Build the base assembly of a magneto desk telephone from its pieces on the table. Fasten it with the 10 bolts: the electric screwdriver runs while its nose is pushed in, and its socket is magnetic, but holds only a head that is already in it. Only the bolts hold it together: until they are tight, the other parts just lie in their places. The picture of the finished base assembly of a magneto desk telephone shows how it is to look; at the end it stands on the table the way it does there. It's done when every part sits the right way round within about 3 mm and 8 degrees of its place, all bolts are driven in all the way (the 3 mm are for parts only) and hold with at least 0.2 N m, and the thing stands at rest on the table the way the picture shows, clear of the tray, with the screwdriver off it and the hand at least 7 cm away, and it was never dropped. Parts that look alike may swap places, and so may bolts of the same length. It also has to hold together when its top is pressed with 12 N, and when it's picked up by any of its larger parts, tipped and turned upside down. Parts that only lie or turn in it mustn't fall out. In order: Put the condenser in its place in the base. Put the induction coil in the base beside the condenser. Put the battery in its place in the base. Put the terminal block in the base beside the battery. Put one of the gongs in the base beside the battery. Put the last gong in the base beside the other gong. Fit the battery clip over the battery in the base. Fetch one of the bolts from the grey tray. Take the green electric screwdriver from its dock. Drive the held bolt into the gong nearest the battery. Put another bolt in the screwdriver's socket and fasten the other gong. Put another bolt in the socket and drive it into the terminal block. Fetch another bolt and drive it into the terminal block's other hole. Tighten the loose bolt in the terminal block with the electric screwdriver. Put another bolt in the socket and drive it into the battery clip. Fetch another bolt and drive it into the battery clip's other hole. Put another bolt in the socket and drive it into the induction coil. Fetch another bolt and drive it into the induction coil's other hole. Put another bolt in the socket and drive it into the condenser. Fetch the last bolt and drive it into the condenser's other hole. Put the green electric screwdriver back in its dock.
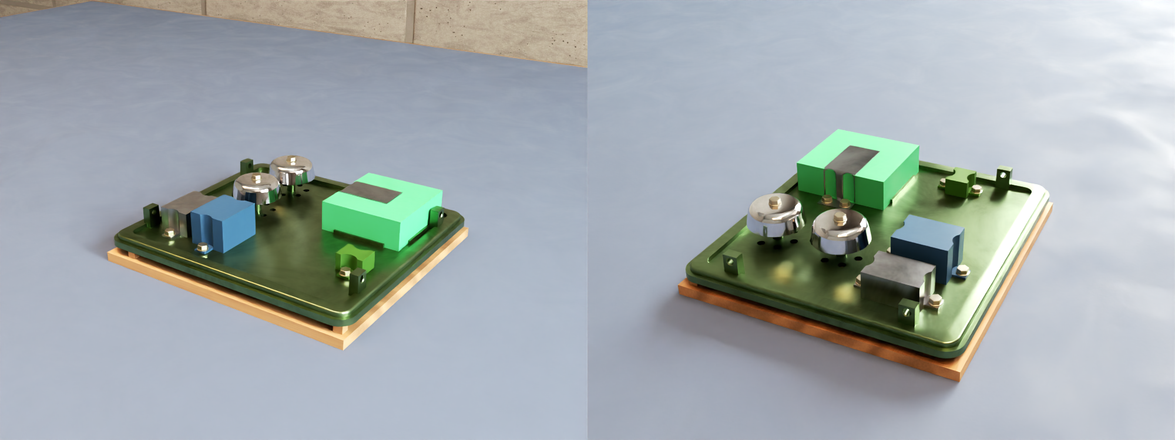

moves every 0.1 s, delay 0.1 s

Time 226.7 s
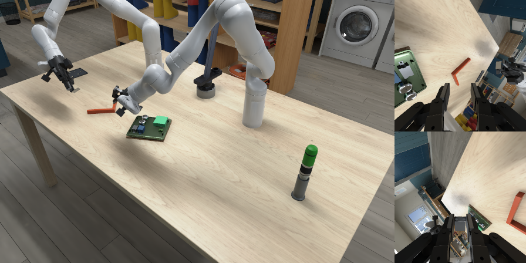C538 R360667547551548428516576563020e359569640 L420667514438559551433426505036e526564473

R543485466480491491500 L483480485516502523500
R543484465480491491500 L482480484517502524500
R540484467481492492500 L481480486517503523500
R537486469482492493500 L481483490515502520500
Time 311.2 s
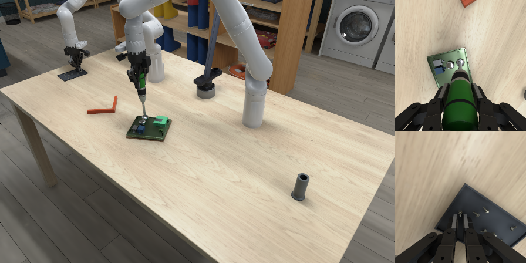C538 R322703669501600501479501402008e375576703 L439657539500600500540500592040e512546529

R500500500500500500492 L500489501
L500485500
L500483500
L500483500
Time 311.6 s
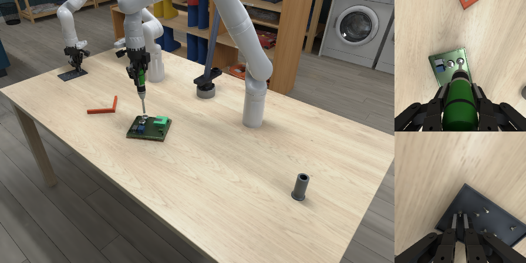C538 R322703669501600501479501402007e375576703 L440652539500600500540500592040e513545530

L500487500
hold
hold
hold
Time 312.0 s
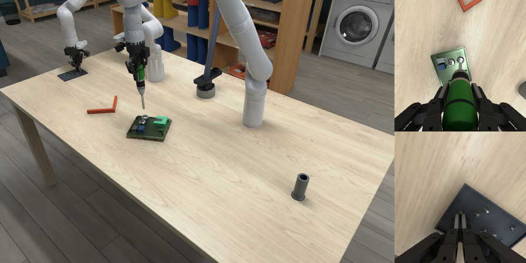C538 R322703669501600501479501402002e375576703 L440647539500600500540500592040e514544530

hold
Re499489486 Le500501494
hold
hold
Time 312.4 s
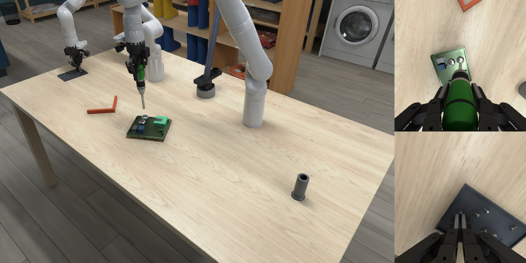C538 R322703669501600501479501402002e374574701 L440648539500600500540500592040e514544529

hold
hold
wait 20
R501495499
R502488497499500499500
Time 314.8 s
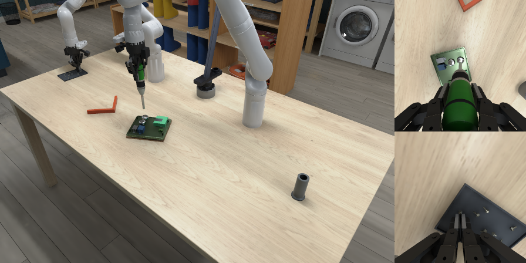C538 R322703669501600500479501402002e374573699 L440648539500600500540500592040e514545528

R509486488498501497500
R518490475496503493500
R525493463495504490500
R528493458495504488500
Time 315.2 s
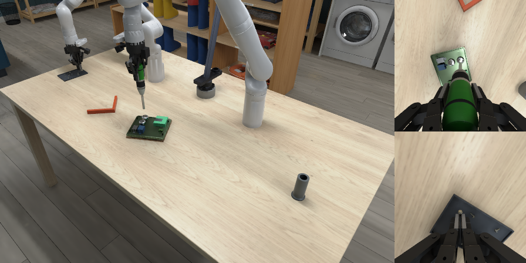C538 R327698662507600496476498403002e376571698 L440648539500600500540500592040e514545528

R531495455494504487500
R533496454494504487500
R533495455494505487500
R532494454493505487500
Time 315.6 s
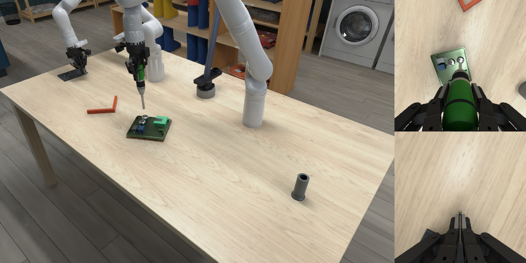C538 R340696644524596488470496405002e372572694 L439648539500600500540500592040e514545528

R532495455493504487500
R532496456493504487500
R531496455493504488500
R532495456494505488500
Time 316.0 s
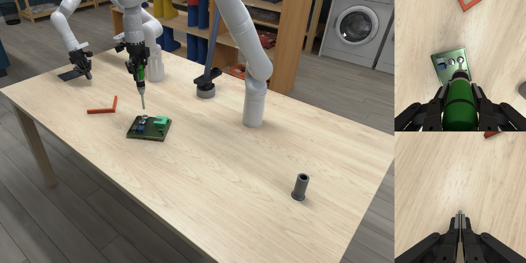C538 R353694625540589477462493408002e366575690 L440648539500600500540500592040e514545528

R531494456494505488500
R531494456493505487500
R531494455493504487500
R531494455493504488500
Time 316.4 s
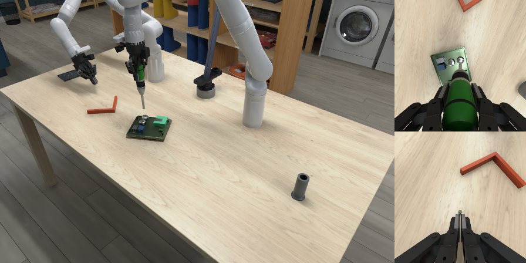C538 R367691606553578467455493411002e360581687 L440648539500600500540500592040e514545528

R531494455493505488500
R531494455493505488500
R531494455494505488500
R531494455494505488500
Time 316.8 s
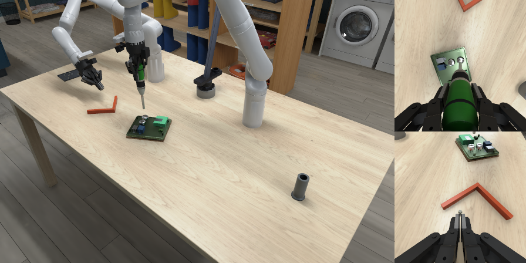C538 R380689587563565457448493415002e353590683 L440648539500600500540500592040e514545528

R531494456493505488500
R530494456493505488500
R530494456493505488500
R531494457493505488500
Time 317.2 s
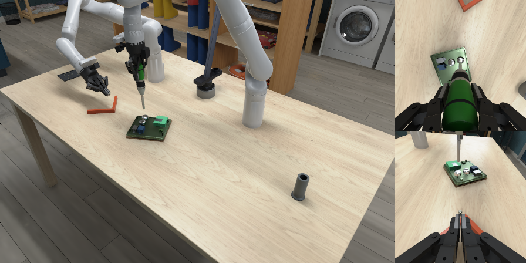C538 R393686568570549448442496419002e345602677 L440648539500600500540500592040e514545528

R529495459494505489500
R527495462494505489500
R523495467495504491500
R518496473496504493500
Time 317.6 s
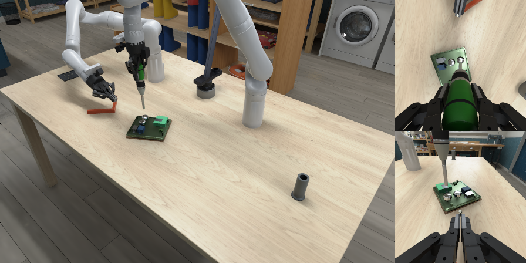C538 R405684551573532440437499422002e339618669 L440648539500600500540500592040e514545528

R513497480497503495500
R509499487498502497500
R505500493499501498500
hold
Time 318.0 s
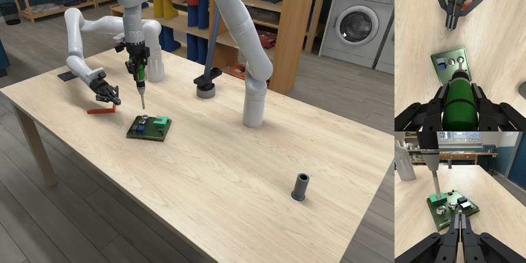C538 R410683544573525437435501424002e337629664 L440648539500600500540500592040e514545528

hold
hold
hold
hold
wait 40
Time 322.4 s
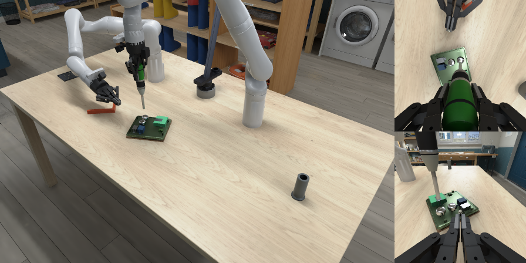C538 R410683543573525437434501425002e336629664 L440648539500600500540500592040e514545528

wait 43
L499498500500501500500
L494495501500503500500
L488491502500506500500
L481487503500509500500
L476485503500512500500
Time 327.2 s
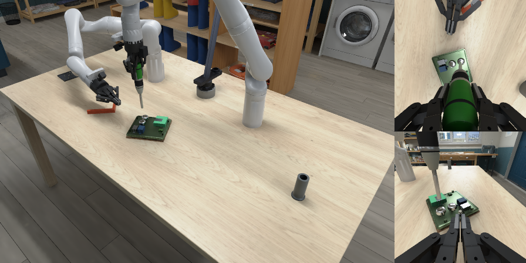C538 R410683543573525437434501425002e336629664 L438647539500600500542500591040e512546528

L472482503500514500500
L470482503500515500500
L470482503500514501500
L471484502500513501500
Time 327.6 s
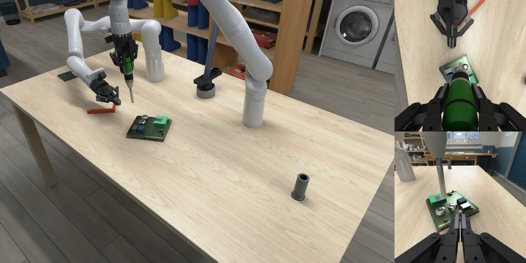C538 R410683543573525437434501425002e336629664 L426639541500600500561500580040e503551528

L474487502501512500500
L479492503501511500500
L484501502500508501500
L489506502500505501500
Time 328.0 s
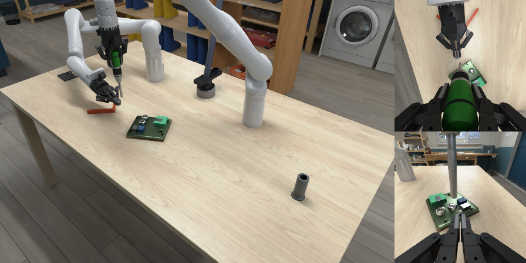C538 R410683543573525437434501425002e336629664 L415634541500600501574499567040e493560529

L495509501
L499506500
R500499500 L500502499
hold
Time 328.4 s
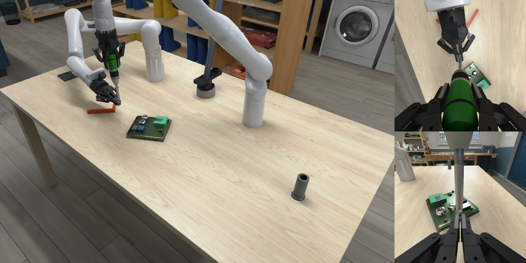C538 R410683544573525437434501425002e336629664 L413638542500600501577500564040e490562529

hold
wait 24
L500499500
L501500500
L501501500
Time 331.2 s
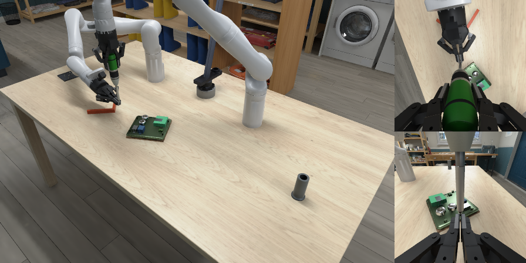C538 R410682543573525437434501425002e336629664 L412638542499600501577500564040e491562529

L501501499
hold
L500500500
L500500501500498500500
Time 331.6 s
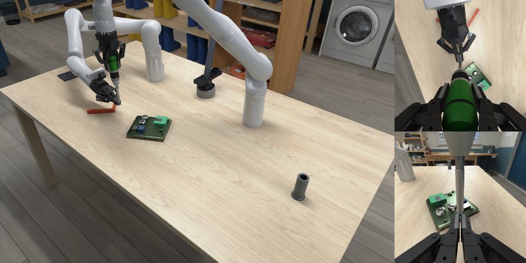C538 R410682543573525437434501425002e336629664 L413639541500600501577500564040e491562528

L500501500500494500500
L500500500500498500500
L500499500500508500500
L500499500500510500500
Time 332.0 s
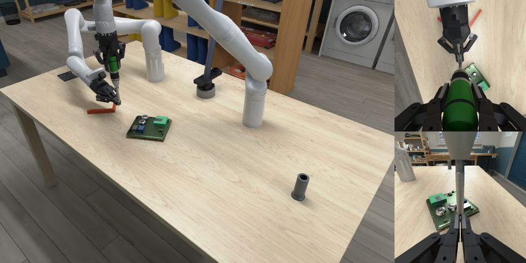C538 R410682543573525437434501425002e336629664 L413639542499600501574500567040e491562529

L500500500500501500500
L500500500500495500500
hold
L500499500
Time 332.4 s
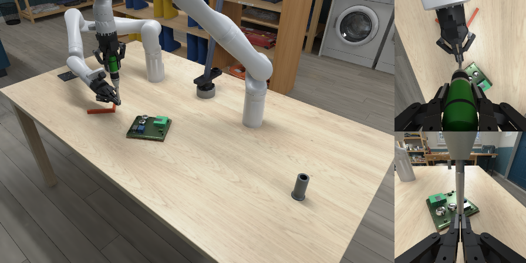C538 R410683544573525437434501425002e336629664 L413639542499600501577500564040e491562528

hold
hold
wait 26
R500500500500500500514
R500500500500500500503
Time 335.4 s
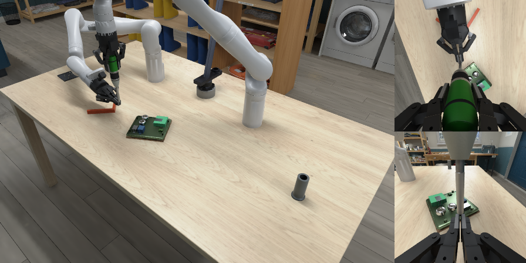C538 R410683543573525437434501425002e336629664 L413639542499600501577500564040e491562529

R499500501
R495499504 L500494500
R489497509 L502489499
R481496518502502500500 L508490496
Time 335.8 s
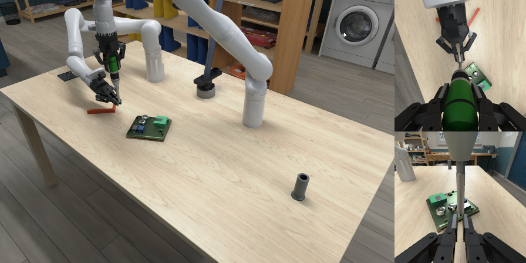C538 R409682544573525437434501425008e337629665 L413639541500600501577500564040e491562529

R476496526505505500500 L517497492
R472500535509509501500 L524504488
R472503541513511501500 L528506486
R469505543515513501500 L531507485
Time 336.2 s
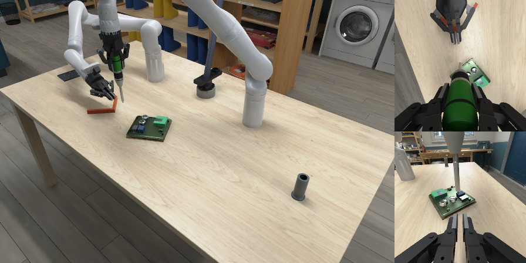C538 R400681555569530433429506430008e341620677 L419638538499600501577500564040e497556526

R470505543516514502500 L533509483499500499500
R470505543516514502500 L531511485
R470505542516514502500 L527512488
R469505543516513501500e533449511 L520515491
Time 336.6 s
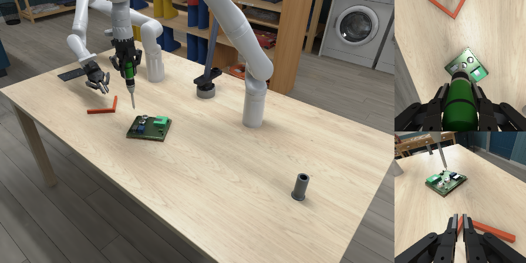C538 R389683571555544430418517446008e353599692 L430642533500600500577500564040e509548522

R470505544516513501500 L513518493
R468506545516514502500 L507517497
R469506545516514502500 L503516499
R469506544516514501500 L500512500
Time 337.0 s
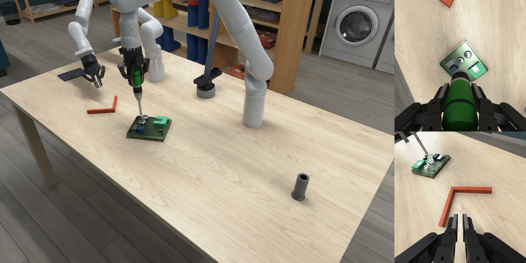C538 R376685589540561432409525469008e367579697 L438649529500600500577500564040e513546521

R469506544516514501500 L500509500
R469505544516513502500 L500503500
R469504544516513502500 L500500500
R469505544516514502500
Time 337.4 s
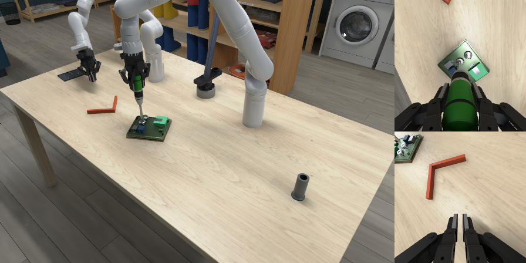C538 R363688608526576441404528494008e378565693 L438654529500600500577500564040e512547520

R470506544516514501500
R469505544517514502500
R470504544517514502500
R470504544517514502500
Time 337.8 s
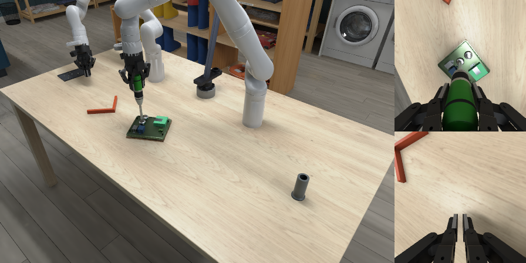C538 R348690629512590458406523524008e383556685 L438655529500600500577500564040e512547520

R470504544516514501500
R469503544516513502500
R470505545517513502500
R472506540516513501500
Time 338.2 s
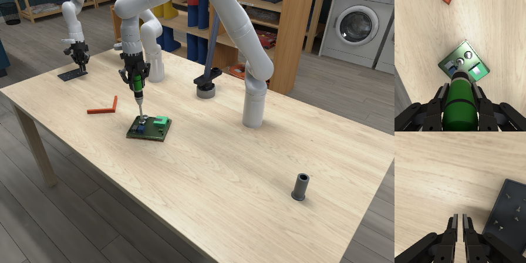C538 R337691646504597475412515544008e383553675 L438654529500600500577500564040e512547520

R475508535514511501500
R482514524510508501500
R490520514506504501500
R496520505503501500500
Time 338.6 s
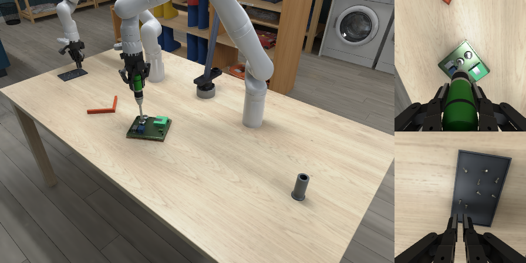C538 R326695664500600496422502562008e377555667 L438654529500600500577500564040e512547520

R499514501
R499507500501500501500
R501503500
hold
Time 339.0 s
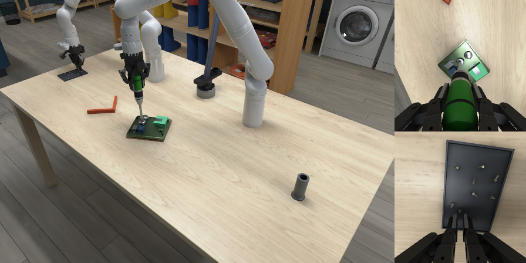C538 R324701665500600499422501563008e372558666 L438654529500600500577500564040e512547520

R500500499500500500500
hold
hold
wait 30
R500500500500504500500 L499499500
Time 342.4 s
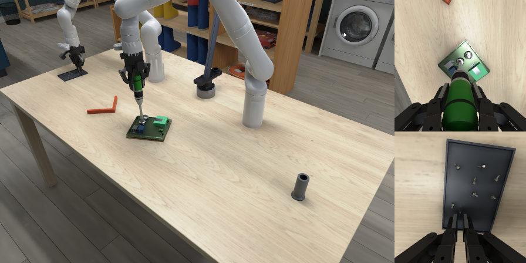C538 R325701665499600499422500563008e372558666 L438654529500600500577500564040e512547520

R500500500500508500500 L499500500
R500501499500509500500 L499501500
R501502499500509500500 L500501500
R501504500500506499500 L500501500
